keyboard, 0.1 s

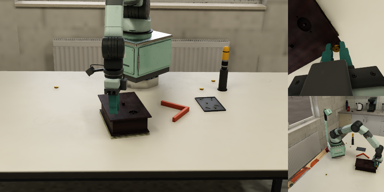R -95 593 1337, 0 100 0, -12 0 -99, 19. Camera 710, 1 38 93, 100 -2 0

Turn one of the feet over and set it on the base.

> f3 x10
